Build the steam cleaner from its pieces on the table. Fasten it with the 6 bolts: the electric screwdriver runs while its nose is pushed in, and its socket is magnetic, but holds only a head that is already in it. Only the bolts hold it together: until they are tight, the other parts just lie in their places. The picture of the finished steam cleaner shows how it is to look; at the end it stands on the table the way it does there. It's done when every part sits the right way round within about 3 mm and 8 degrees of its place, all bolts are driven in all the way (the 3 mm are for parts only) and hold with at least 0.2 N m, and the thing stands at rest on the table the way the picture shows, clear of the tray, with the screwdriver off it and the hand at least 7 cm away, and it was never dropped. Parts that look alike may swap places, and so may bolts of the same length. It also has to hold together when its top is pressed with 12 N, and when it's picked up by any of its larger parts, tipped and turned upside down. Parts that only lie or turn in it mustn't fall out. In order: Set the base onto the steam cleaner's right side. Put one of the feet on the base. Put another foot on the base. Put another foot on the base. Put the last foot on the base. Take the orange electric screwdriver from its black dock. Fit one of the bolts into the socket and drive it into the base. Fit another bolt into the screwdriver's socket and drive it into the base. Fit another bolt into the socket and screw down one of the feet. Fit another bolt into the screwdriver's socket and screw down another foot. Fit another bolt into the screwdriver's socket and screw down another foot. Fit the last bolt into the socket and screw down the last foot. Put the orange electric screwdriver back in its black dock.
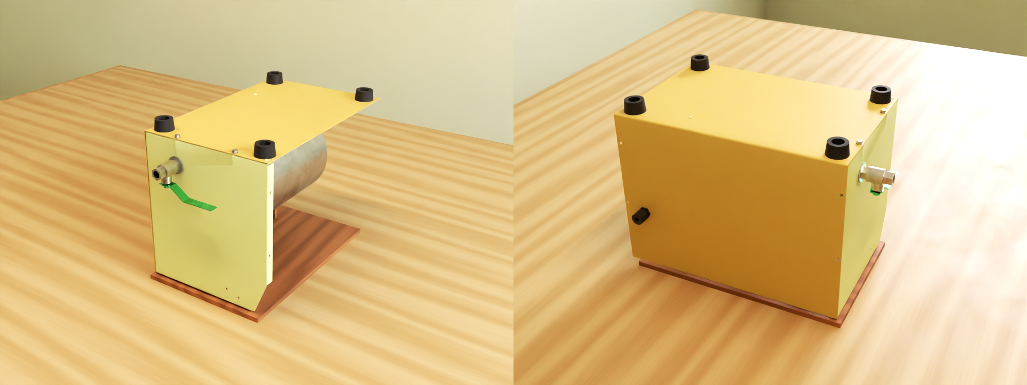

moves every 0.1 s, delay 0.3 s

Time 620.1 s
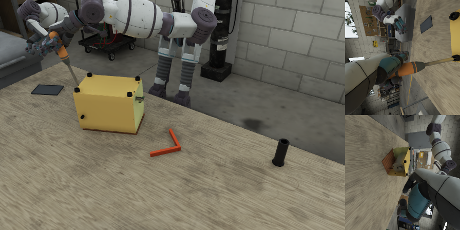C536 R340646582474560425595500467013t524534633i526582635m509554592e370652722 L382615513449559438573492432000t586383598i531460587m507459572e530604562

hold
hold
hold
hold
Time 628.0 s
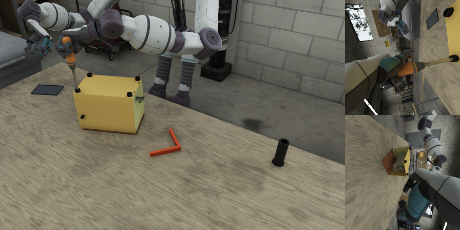C536 R339646582474560425595500467016t524533633i526583635m509554593e370652722 L390618513437545436573506432000t586383598i531460587m507459572e538628572

L498500500
hold
L499499499
L499499498
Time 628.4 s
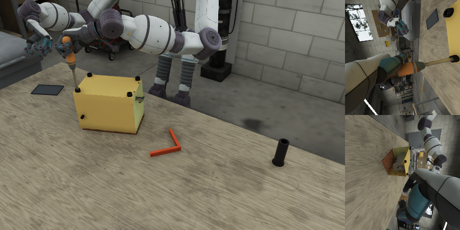C536 R340646582474560425595500467016t524533633i526583635m509554592e370652722 L390618514437545436573506432000t586383598i531460587m507459572e538628572

L500500498
L502499499
L503501500
L503501500
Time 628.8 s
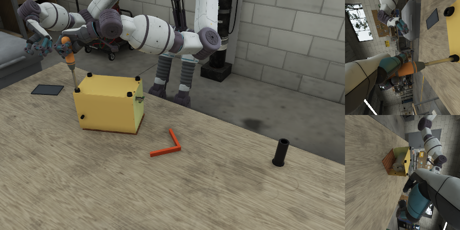C536 R339646582474560425595500467016t524533633i526583635m509554593e370652722 L389618513437545436573506432000t586383598i531460587m507459572e538628572

L502501501
L501500502
L500500503
L499499503
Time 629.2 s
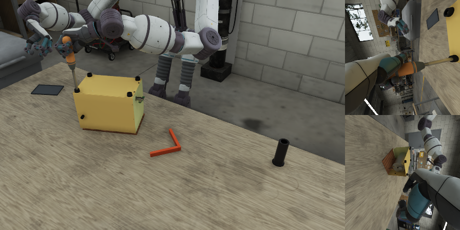C536 R339646582474560425595500467016t524533633i526583635m509554592e370652722 L390617513437545436573506432000t586383598i531460587m507459572e538628572

L498499502
hold
hold
hold
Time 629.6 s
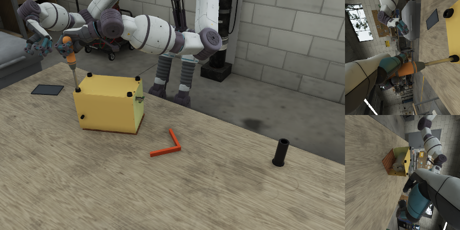C536 R340646582474560425595500467016t524533633i526583635m509554592e370652722 L390617514437544436573506432000t586383598i531460587m507459572e539628572

L500500500
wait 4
Le495507505
hold
hold
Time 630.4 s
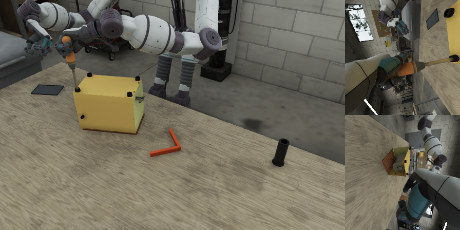C536 R339646582474560425595500467016t524533633i526583635m509554593e370652722 L390618514437544436573506432000t586383598i531460587m507459572e538628572

hold
hold
L500501500
hold
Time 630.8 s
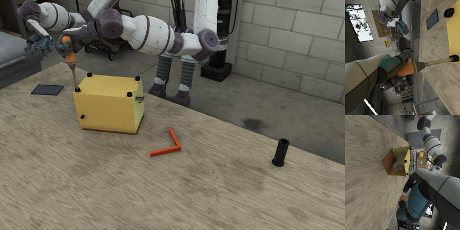C536 R339646582474560425595500467016t524533633i526583635m509554592e370652722 L390617514437544436573506432000t586383598i531460587m507459572e537630574

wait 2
L500500500
L501500498
L501500497
L501500497
L500499497
L500499497
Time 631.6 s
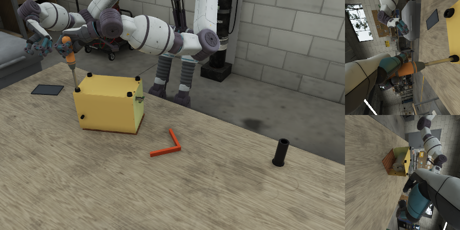C536 R340646582474560425595500467016t524533633i526583635m509554592e370652722 L390618514437545436573506432000t586383598i531460587m507459572e537630573

hold
hold
hold
hold
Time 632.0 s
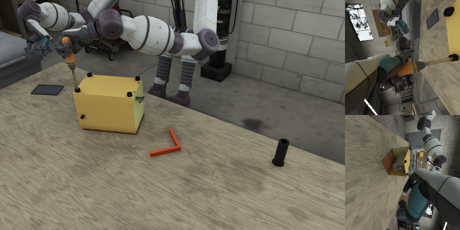C536 R339646582474560425595500467016t524533633i526583635m509554593e370652722 L390618513437545436573506432000t586383598i531460587m507459573e537630573

L501500499
hold
L500500500
hold
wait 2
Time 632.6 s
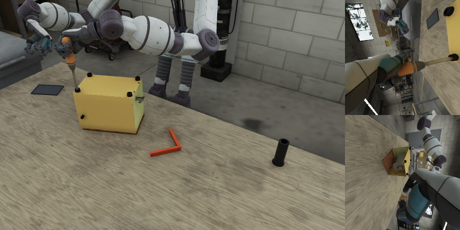C536 R339646582474560425595500467016t524533633i526583635m509554592e370652722 L390618513437545436573507432000t586383598i531460587m507459573e537630573

hold
hold
L500501499
hold
L500500500
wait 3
L500500500
L500500502
L500500503
L500500503
L500500503
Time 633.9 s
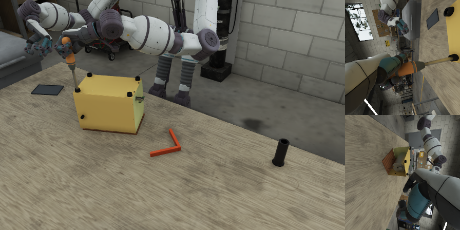C536 R340646582474560425595500467016t524533633i526583635m509554593e370652722 L390618513437545436573506432000t586383598i531460587m507459573e537630573

hold
L499500502
hold
hold
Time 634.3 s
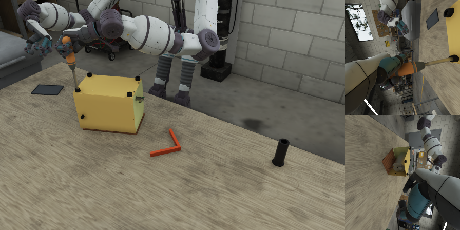C536 R340646582474560425595500467016t524533633i526583635m509554593e370652722 L390618514437545436573506432000t586383598i531460587m507459572e537630574

hold
hold
hold
hold
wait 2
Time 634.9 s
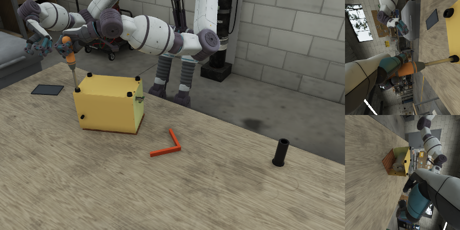C536 R340646582474560425595500467016t524533633i526583635m509554592e370652722 L390618514437544436573505432000t586383598i531460587m507459572e537630574

hold
hold
L500499500
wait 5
L500500500
L500502499
L500505498
L500506497
L499505497
L499504498
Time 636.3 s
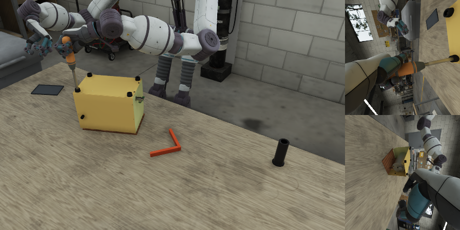C536 R340646582474560425595500467016t524533633i526583635m509554592e370652722 L390618514437544436573506432000t586383598i531460587m507459572e537630574

L499504498
L499505499
L499504499
L499504499
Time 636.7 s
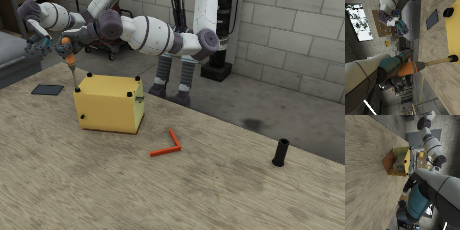C536 R340646582474560425594500467016t524533633i526583635m509554592e370652722 L390619513438546437573506432000t586383598i531460587m507459572e536630573

L499504498
hold
hold
hold
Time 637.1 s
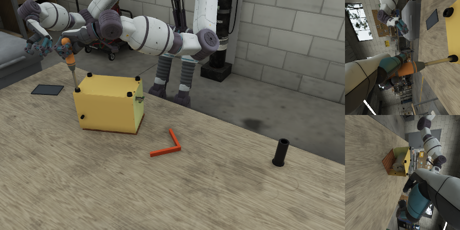C536 R340646582474560425595500467016t524533633i526583635m509554592e370652722 L389619513438546437573506432000t586383598i531460587m507459572e536630573

hold
L500504499
hold
L499505499
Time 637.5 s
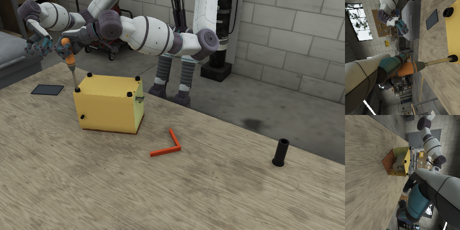C536 R340646582474560425595500467016t524533633i526583635m509554592e370652722 L389619513438546437573506432000t586383598i531460587m507459572e536630573

hold
hold
hold
L500505499
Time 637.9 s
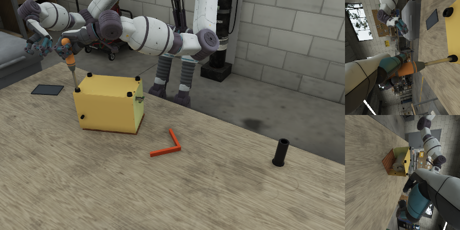C536 R340646582474560425595500467016t524533633i526583635m509554592e370652722 L389619513438546437573506432000t586383598i531460587m507459572e536630573

hold
hold
hold
L499505499
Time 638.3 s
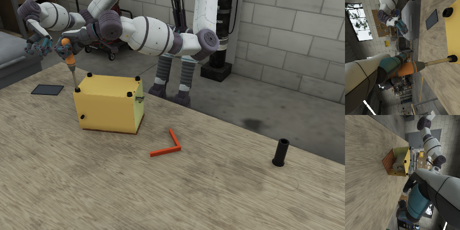C536 R340646582474560425595500467016t524533633i526583635m509554592e370652722 L389619513438546437573506432000t586383598i531460587m507459572e536630573

hold
hold
L500505499
hold
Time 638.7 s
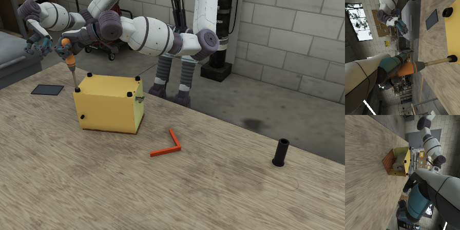C536 R340646582474560425595500467016t524533633i526583635m509554592e370652722 L389620513438546437573506432000t586383598i531460587m507459572e536630574

hold
L499505499
hold
hold
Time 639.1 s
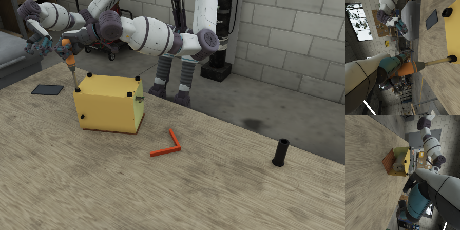C536 R340646582474560425595500467016t524533633i526583635m509554592e370652722 L390620513438546437573506432000t586383598i531460587m507459572e536630574

L500505499
hold
hold
L499506498
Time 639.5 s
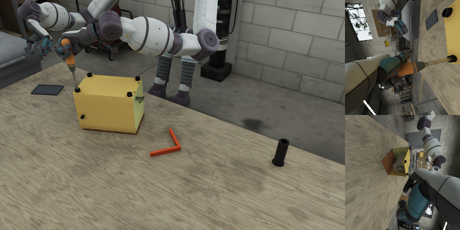C536 R340646582474560425595500467016t524533633i526583635m509554592e370652722 L389620513438546437573506432000t586383598i531460587m507459572e536630574

hold
hold
L500505499
hold
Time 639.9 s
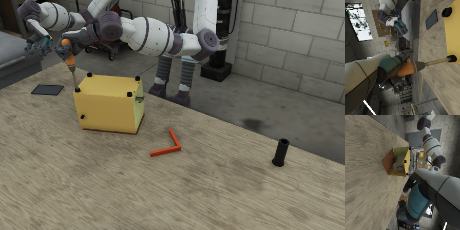C536 R340646582474560425595500467016t524533633i526583635m509554593e370652722 L389620513438546437573506432000t585383598i531460587m507459572e536630574

hold
L499506499
hold
hold
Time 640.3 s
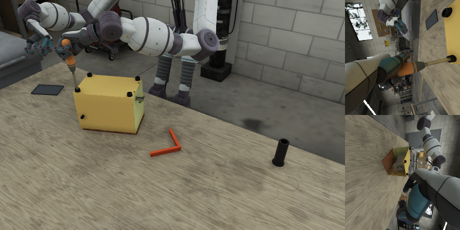C536 R340646582474560425595500467016t524533633i526583635m509554592e370652722 L390620513438546436574506433000t585383598i531461586m507460572e536630574

hold
hold
hold
hold
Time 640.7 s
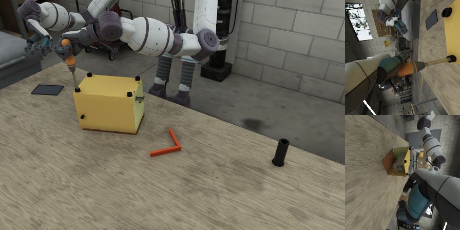C536 R340646582474560425595500467016t524533633i526583635m509554592e370652722 L389620513438546437573506432000t585383598i531460587m507459572e536630574

hold
hold
hold
hold
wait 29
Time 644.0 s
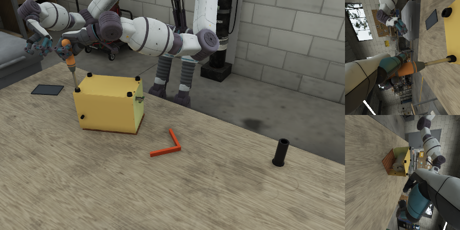C536 R340646582474560425595500467016t524533633i526583635m509554592e370652722 L389620513438546437573506432000t585383598i531460587m507459572e536630574

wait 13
L500505499
hold
L500503499
L500502500
L500500501
L501498501
L501494501
L501488501
L505481501
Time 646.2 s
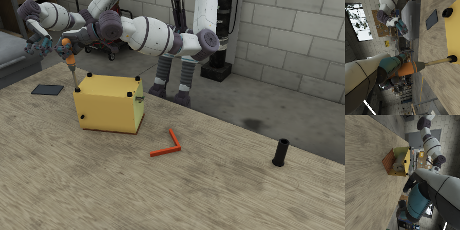C536 R340646582474560425595500467016t524533633i526583635m509554592e370652722 L390619513438546436573506432000t586383598i531460587m507459572e536630574

L516483498500498500500
L529491494500497500500e521502500
L541497489500496500500
L549502486501495500500
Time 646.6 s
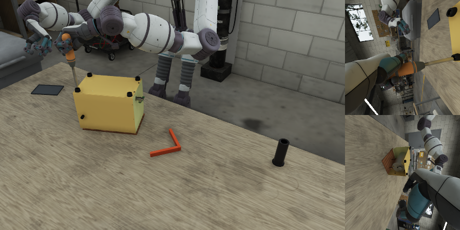C536 R339645582474560424595500467016t524533633i526583635m509554592e370652721 L391614513438544436574506432000t586383598i531460587m507459572e537629573

L551505486501494500500
L550505486501494499500
L550504486500494499500
L550503486500494499500
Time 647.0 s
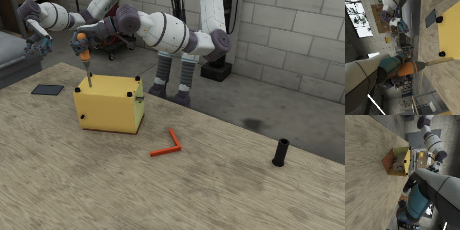C536 R339646582474560424595500467016t524533633i526583635m509554592e370652722 L410613508442544431578506438000t586383598i531460587m507459572e550631573

L550504487501494500500
L549503487501494500500
L549504486500494499500
L549504486500495499500
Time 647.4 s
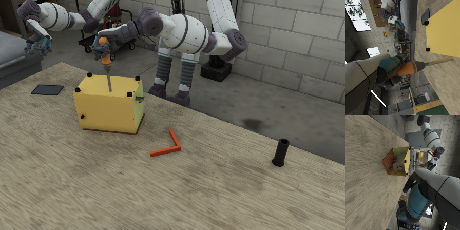C536 R339646582474560424595500467016t524533633i526583635m509554592e370652722 L432615502449544426583506445000t586383598i531460587m507459572e568631576

L550504486501494500500
L550504486501494500500
L550503487500494499500
L550502486500494499500
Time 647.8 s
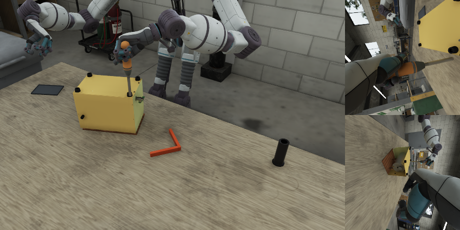C536 R339646582474560424595500467016t524533633i526583635m509554592e370652722 L453616495455544422588506452000t586383598i531460587m507459572e585630580

L550503486501494500500
L550504487501494500500
L549505488500494499500e530492517
L549504488500494499500
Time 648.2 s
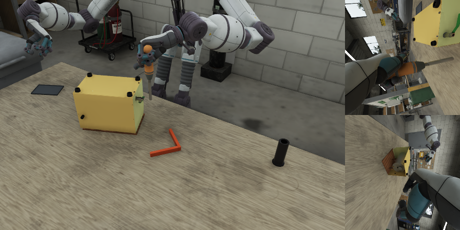C536 R340646582474560424595500467016t524533633i526583635m509554592e370652722 L475618489462544419592506460000t586383598i531460587m507459572e601627586

L549504487501494500500
L550503486501494500500
L550503488500494499500
L550502488500494499500
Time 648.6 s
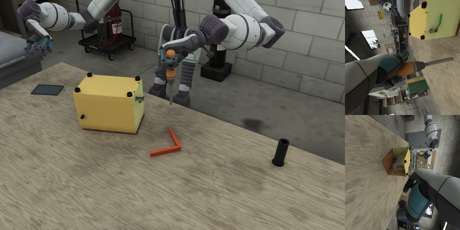C536 R340646582474560425595500467016t524533633i526583635m509554592e370652722 L497620483469544415595506468000t586383598i531460587m507459572e615623593

L550503487501494500500
L550503486501494500500
L550504485500494499500
L549504485500494499500
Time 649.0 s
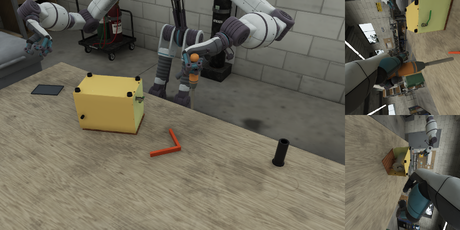C536 R340646582474560424595500467016t524533633i526583635m509554592e370652722 L519621477476543413597506476000t586383598i531460587m507459572e627616600

L549505486501493500500
L550504486501493500500e512494511
L550503486500494500500
L550503486500494499500e508497509
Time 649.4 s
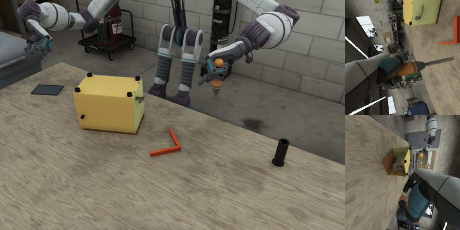C536 R340646582474560425595500467016t524533633i526583635m509554593e370652722 L541623471484543411599505485000t586383598i531460587m507459572e634613606

L550502486501493499500
L550502485501493500500e504498506
L550503485501494500500
L550502486500494500500e502500503
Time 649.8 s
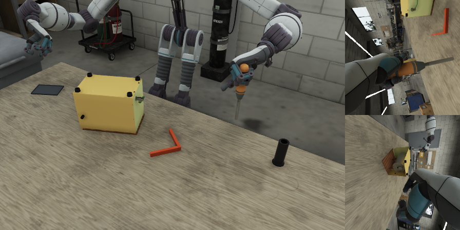C536 R340646582474560424595500467016t524533633i526583635m509554592e370652722 L563624464492543410600506493000t586383598i531460587m507459572e638612611

L550503487500493499500
L550502487501493499500
L550501486501493500500e499497498
L547503487501494500500
